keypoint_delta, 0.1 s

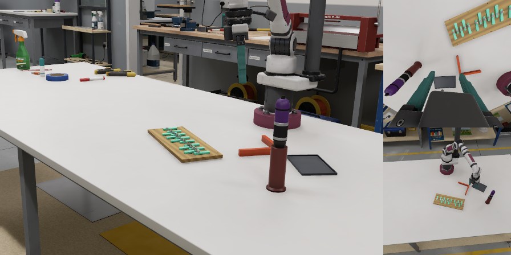R 139 210 1238, 11 99 0, 6 -1 100, 60. Camera 1213, 1 27 96, 100 -2 0

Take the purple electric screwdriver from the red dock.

R523489469501501504460502501
